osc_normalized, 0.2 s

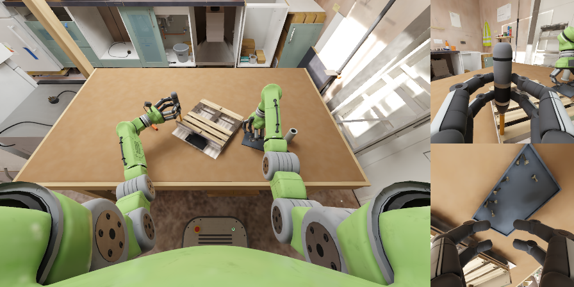R 562 -188 797, -16 18 -97, -94 -34 9, 34, tips 18 -25 130, 18 25 130, -18 25 130, -18 -25 130. L 670 200 922, 65 -76 0, -76 -65 -2, 23, tips 19 20 145, 18 -19 145, -18 -19 145, -18 20 146. Base. Head 0 58. Camera 101 0 1459, 53 0 -85, 0 -100 0

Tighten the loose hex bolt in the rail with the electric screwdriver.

[0.000, 0.000, 0.000, 0.000, 0.000, 0.000, 0.46, 0.000, 0.000, 0.000, 0.000, 0.000, 0.000, 0.000, 0.000, 0.000, 0.000, 0.000, 0.000, 0.000, 0.000, 0.000, 0.000, 0.000, 0.000, 0.87, 0.000, 0.000, 0.000, 0.000, 0.000, 0.000, 0.000, 0.000, 0.000, 0.000, 0.000, 0.000, 0.000, 0.000, 0.000, 0.000, 0.000]
